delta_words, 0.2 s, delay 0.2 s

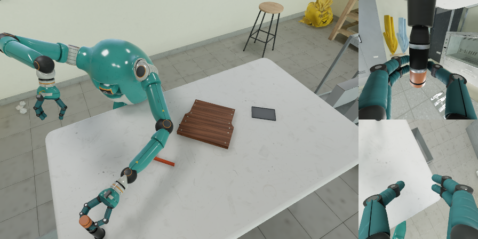R -588 746 650, -13 90 -40, -99 -17 -4, 56, tips 0 -37 145, 12 36 147, -12 36 146. L -363 897 235, -55 0 -84, 84 0 -55, 31, tips 0 25 145, 12 -23 146, -12 -23 146. Base. Camera 1065, -1 77 64, 100 1 0

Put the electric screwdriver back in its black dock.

R right 0 open 1t500500500i500500500m500501500 L up 1 open 16t500510500i500490500m500489500 B500500500
